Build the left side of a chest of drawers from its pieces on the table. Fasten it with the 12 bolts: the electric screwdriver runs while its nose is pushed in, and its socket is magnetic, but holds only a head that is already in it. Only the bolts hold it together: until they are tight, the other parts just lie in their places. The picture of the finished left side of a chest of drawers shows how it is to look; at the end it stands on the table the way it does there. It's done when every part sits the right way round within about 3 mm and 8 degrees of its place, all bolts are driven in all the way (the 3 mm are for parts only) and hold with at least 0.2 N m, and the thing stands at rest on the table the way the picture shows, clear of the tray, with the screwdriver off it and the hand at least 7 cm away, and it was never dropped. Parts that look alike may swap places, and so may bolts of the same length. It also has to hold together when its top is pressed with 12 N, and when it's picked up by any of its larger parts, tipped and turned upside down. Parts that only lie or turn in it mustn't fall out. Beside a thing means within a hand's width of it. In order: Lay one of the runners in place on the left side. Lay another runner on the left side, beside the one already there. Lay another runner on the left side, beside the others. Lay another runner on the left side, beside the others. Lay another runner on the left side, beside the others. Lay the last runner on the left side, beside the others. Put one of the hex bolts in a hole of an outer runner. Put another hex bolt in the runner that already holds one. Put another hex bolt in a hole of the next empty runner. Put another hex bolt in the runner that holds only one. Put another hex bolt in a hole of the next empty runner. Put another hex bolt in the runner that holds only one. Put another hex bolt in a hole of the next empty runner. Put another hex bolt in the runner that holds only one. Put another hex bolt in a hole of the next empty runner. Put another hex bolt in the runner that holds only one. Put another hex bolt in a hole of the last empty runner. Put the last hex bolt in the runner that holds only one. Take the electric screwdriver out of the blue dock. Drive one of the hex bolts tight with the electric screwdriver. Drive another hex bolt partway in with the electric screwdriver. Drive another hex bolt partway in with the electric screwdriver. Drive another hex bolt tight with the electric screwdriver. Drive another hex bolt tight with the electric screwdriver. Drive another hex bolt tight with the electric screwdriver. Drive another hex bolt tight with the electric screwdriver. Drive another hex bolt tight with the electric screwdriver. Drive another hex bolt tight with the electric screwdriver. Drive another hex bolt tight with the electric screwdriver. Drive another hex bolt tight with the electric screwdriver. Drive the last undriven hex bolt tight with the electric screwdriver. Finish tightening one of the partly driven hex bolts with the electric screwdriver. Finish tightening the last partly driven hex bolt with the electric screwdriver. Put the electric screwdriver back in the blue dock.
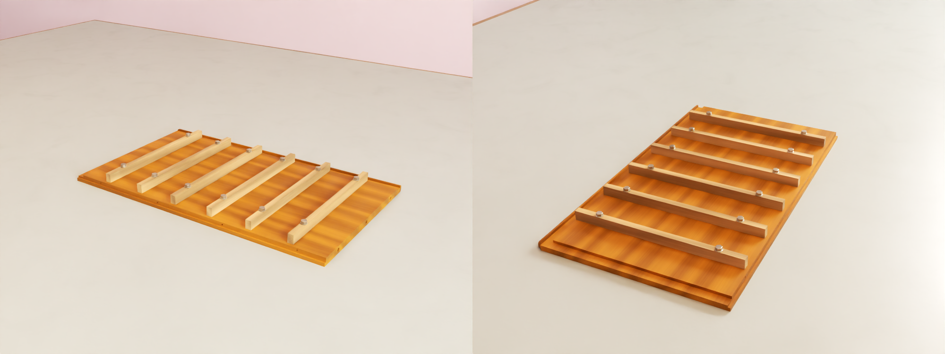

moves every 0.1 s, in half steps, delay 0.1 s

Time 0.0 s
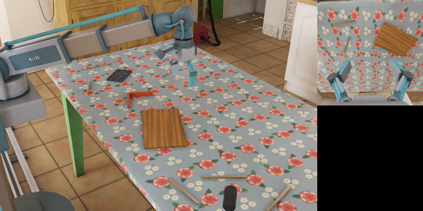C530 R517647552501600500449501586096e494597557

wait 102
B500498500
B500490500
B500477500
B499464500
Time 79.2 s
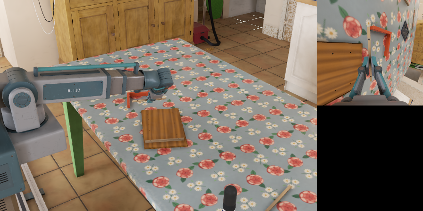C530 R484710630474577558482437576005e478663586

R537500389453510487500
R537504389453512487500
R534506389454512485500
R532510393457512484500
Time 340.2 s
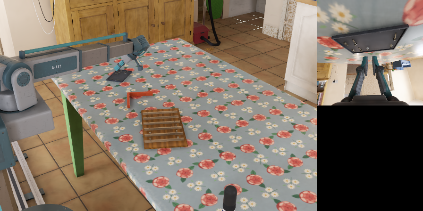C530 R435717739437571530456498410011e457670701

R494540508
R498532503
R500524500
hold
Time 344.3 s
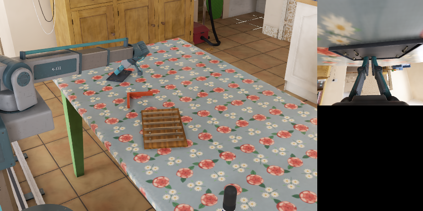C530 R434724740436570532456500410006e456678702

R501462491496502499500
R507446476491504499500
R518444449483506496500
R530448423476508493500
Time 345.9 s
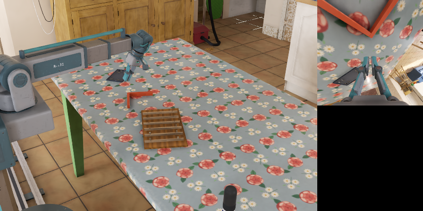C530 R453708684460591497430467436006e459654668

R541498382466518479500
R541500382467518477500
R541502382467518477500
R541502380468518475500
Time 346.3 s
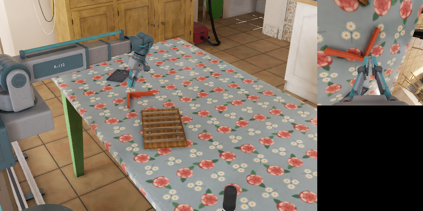C530 R460708665470594484420466451006e459652658

R541502380468518475500
R542500378468518473500
R542498378468518473500
R543496376471518472500
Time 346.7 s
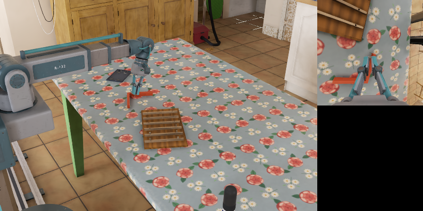C530 R467708644480593470411470466006e459653647

R542498378471518472500
R541500380472518470500
R540504384472516470500
R538508390475514470500
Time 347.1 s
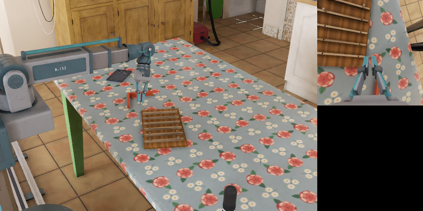C530 R474707624490589456404480480006e459654635

R535512398478514472500
R534518407481512475500
R530524416483510478500
R525532430484508481500
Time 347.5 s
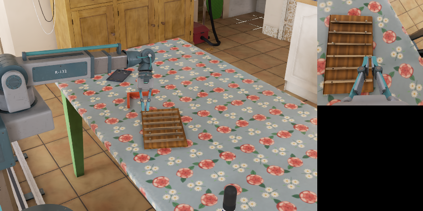C530 R480709606500584445401494491006e458658626

R518536447489506485500
R511540466492504490500
R507538480
R503534492
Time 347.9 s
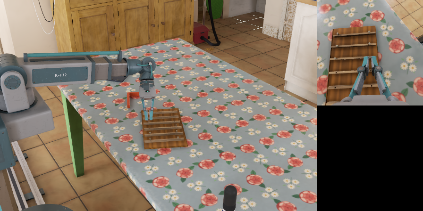C530 R483714596505580440400502495006e459665620

R501524498
R500514500
hold
hold
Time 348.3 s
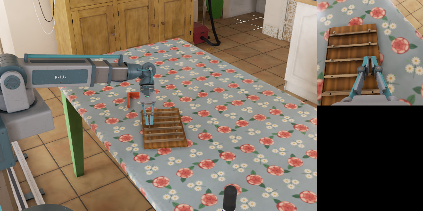C530 R483719595505579439400503495006e459669619

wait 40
R502500501
hold
hold
hold
hold
hold
hold
hold
hold
R501504498
R501506498
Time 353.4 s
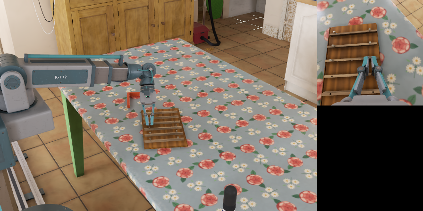C530 R484719595505579439400503495006e459669620

R500506500
R500504500
hold
hold
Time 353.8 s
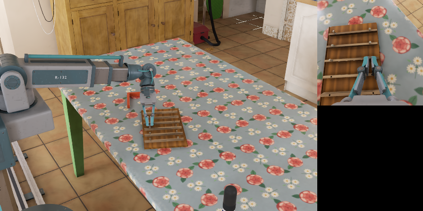C530 R484720595505579439400503495006e459669619

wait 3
R500504500
R500506500
R500508500
R500508500
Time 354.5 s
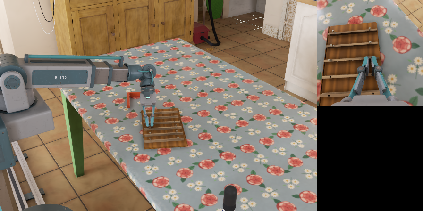C530 R484721595505579439400503495006e459670619

hold
R500504500
hold
hold
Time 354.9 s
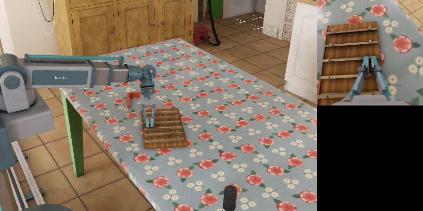C530 R484722595505579439400503495006e459671619

hold
hold
R500500500500500500505
hold
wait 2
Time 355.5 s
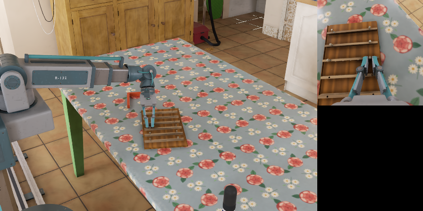C530 R484722595505579439400503495012e459671619

hold
hold
hold
hold
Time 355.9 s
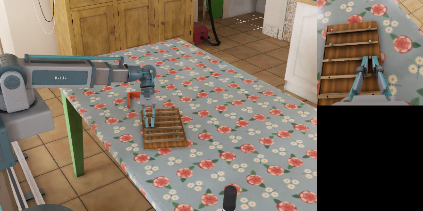C530 R484722595505579439400503495011e459671619

hold
hold
hold
hold
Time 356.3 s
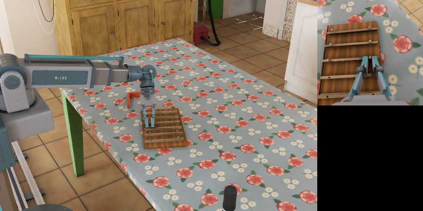C530 R484722595505579439400503495011e459671619

hold
hold
hold
hold
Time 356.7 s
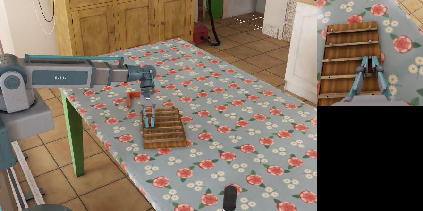C530 R484722595505579439400503495011e459671619

hold
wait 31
R500496500
R500482500
R498468503502500501500
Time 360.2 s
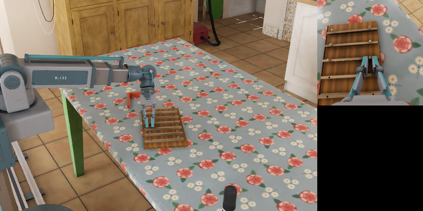C530 R484722595505579439400503495011e459671619

R491452516504498505500
R484446537506494512500
R472450564512488521500
R463460587515484528500
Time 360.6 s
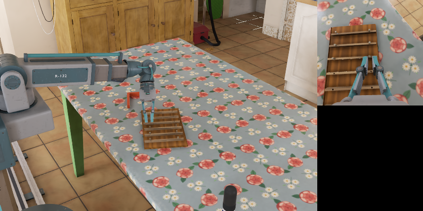C530 R483715598504580441400501494011e459665621

R456474604519482533500
R453486611522480535500
R452494613523480536500
R452498613526478536500
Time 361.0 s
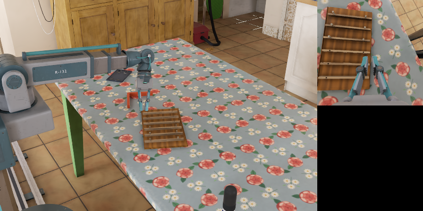C530 R476710613496586449403485483011e458658630

R449498614527478534500
R449500614527478534500
R448500615527478534500
R449500614530478534500
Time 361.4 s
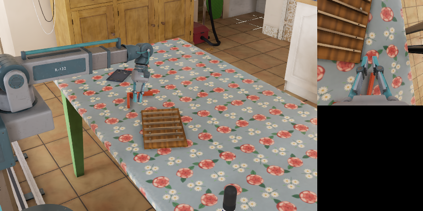C530 R468709632484590460410470468011e457655641

R449498614531478532500
R451498612533478530500
R452496613533478530500
R453496611534478529500
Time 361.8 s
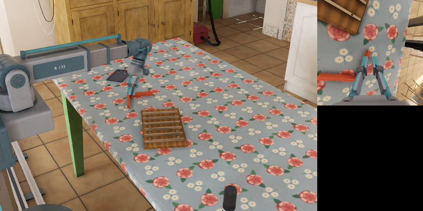C530 R459709651472592473422462451011e456654651

R454498614534478529500
R454500614535478527500
R454502614536478525500
R453502611537478524500
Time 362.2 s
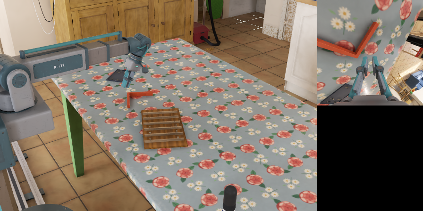C530 R451708670460591485435461434011e456655662

R452502610537478524500
R452504610537480524500
R453506611538480522500
R454506607538482519500
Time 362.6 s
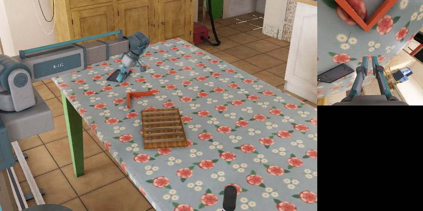C530 R443709688450586497450468420011e455657672

R456508604536482518500
R458510598535484517500
R464512590533486516500
R467516582532488513500
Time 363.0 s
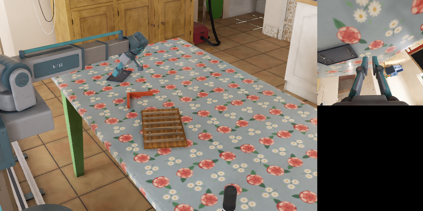C530 R436710706440580508462481409011e454661682

R471522573529490511500
R474528565525492510500
R480536552519492508500
R484538540515494506500
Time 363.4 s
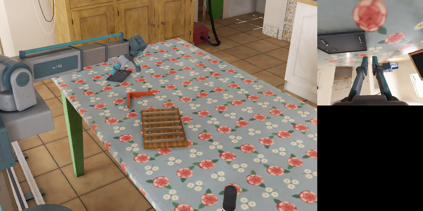C530 R431713718434573516469494405011e453667690

R490540525
R495538511
R498530506
R499522502
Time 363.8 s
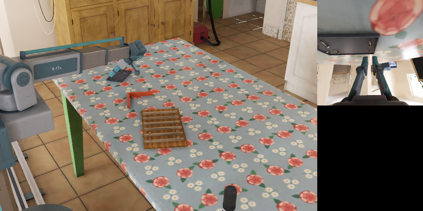C530 R428719724432570519472499404011e453674693

R500514503
R501508506
R503504507
R503502507
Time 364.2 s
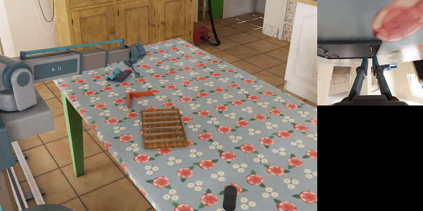C530 R428722724432570519472500404011e453677693

R501502506
R501502506
hold
R500498503
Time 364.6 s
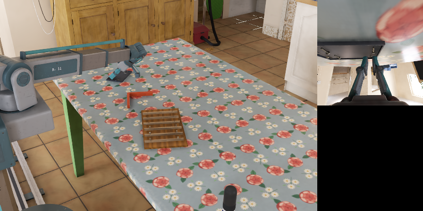C530 R429723725432570519472500404011e453677695

R502488501
R500480500501500498500
R500478500499500492500
R497480500497500483500
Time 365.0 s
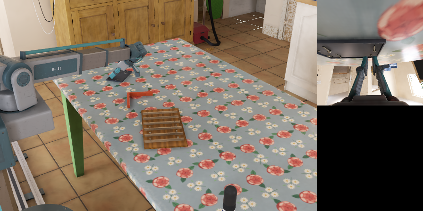C530 R429721726432571520472500404011e453676695

R494484501493500475500
R494486501492500470500
R494490501490500469500
R496492499492500470500
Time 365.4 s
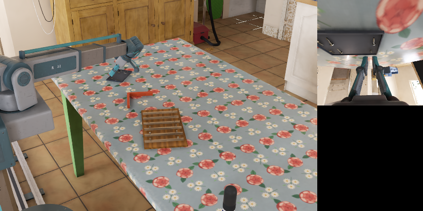C530 R428718726441579517472500404011e448669696

R496492502493500475500
R497492500493500478500
R499496502495500482500
R499498502496500488500
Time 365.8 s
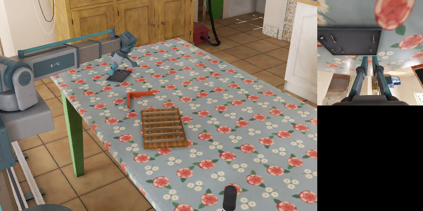C530 R428717726454588514472500404011e441663697

R499498502499500492500
hold
hold
hold
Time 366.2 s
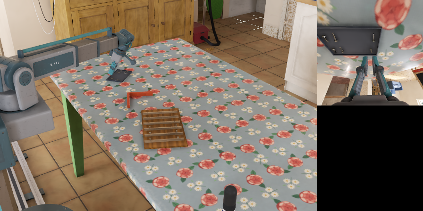C530 R428717726459590512472500404011e438662698

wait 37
R500500500499500502500
R501502498499498504500
R501502498500496510500
R501504498503492517500
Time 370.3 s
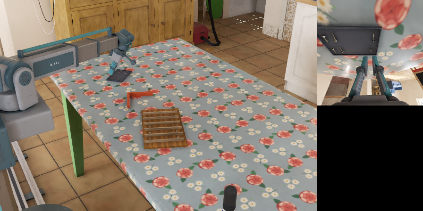C530 R428717726458590512473500404011e438662698

R504504498504490522500
R504506498506486526500
R506506499505486528500
R504508498505486528500
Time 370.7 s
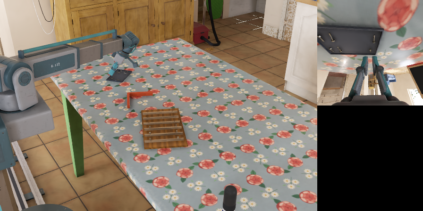C530 R428717726446584511479499402011e444665699

R504508498506488526500
R502508497506490523500
R502510497505492521500
R502516497504494515500
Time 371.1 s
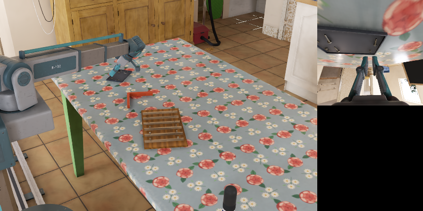C530 R428719725434575509486500401011e451671700

R503522500502496511500
R502524501
R502522501
R500516500
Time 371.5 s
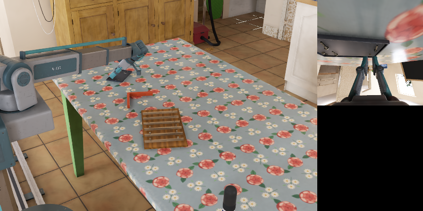C530 R429722725429570509488500401011e455676700

hold
hold
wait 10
R500502500500500500494
hold
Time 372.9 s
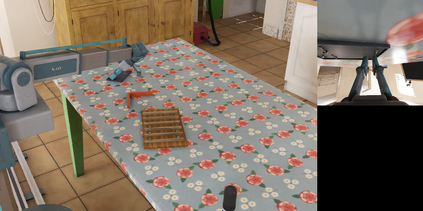C530 R429723725429570509488500401011e455678700

hold
hold
R502498501
hold
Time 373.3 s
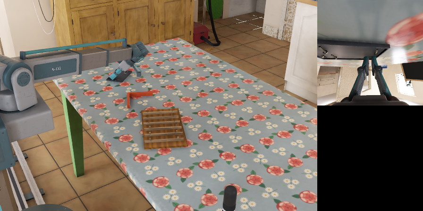C530 R429724725429570509488500401006e455678700

R499502502
hold
R498502499
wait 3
R500496500
R500484500
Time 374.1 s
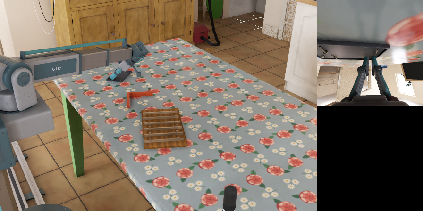C530 R429724725429570509488500401006e455678700

R502468497498500499500
R509454487495502497500
R522446472487506494500
R538448449480510491500
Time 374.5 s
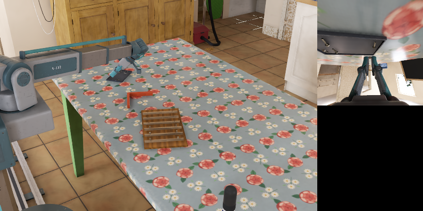C530 R430718724430571508487498401006e455674700

R552456429472514488500
R561468413465516483500
R566478407462518481500
R565486404463520479500
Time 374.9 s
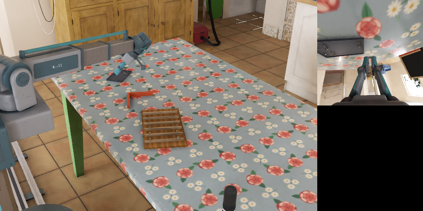C530 R438711712436577501479484404006e459665693

R565490404463520479500
R565492404465520477500
R566492402463522476500
R569494402463522476500
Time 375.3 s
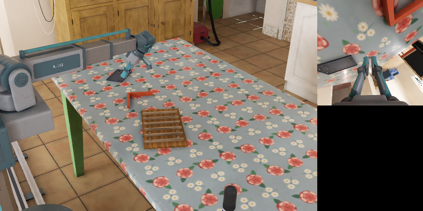C530 R449709696446584492464469412006e463659684

R571496403466522476500
R571498403467522474500
R571498403468522473500
R568496404468524473500
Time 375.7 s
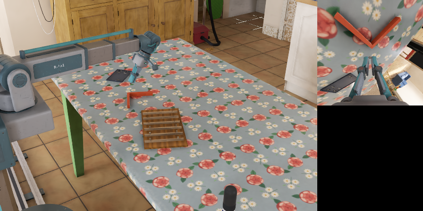C530 R461709680456588482448458425006e468657674

R568496404469524471500
R569496402469524471500
R569496402470522469500
R569498402470522469500
